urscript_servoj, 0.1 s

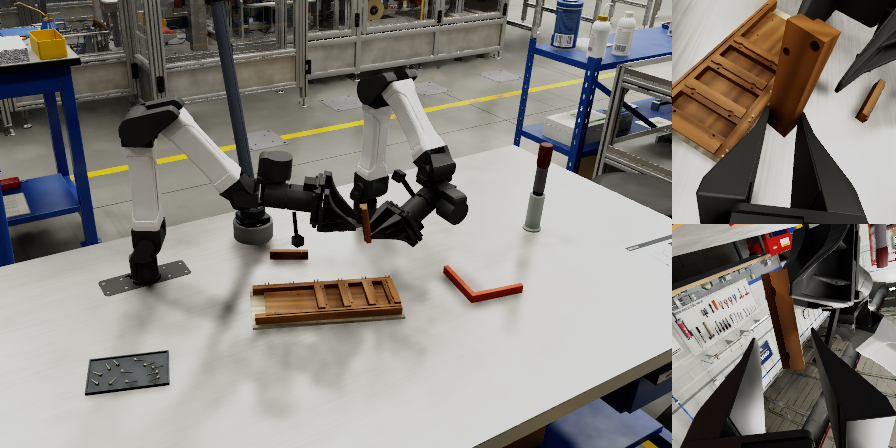R joints 61 1 139 -45 95 7, 292 104 151, 56 83 -9, -82 56 12, 45. L joints -4 3 130 52 31 84, 309 147 122, 1 -86 -52, -100 -1 0, 26. Camera 1417 -640 873, -75 47 -48, 52 85 2
servoj([1.0720, 0.0194, 2.4335, -0.7873, 1.6648, 0.1271]) # right
rq_move(101) # right
servoj([-0.0629, 0.0486, 2.2682, 0.9092, 0.5446, 1.4733]) # left
rq_move(167) # left

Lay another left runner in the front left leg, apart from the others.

servoj([1.0720, 0.0651, 2.4033, -0.8040, 1.6646, 0.1224]) # right
rq_move(201) # left
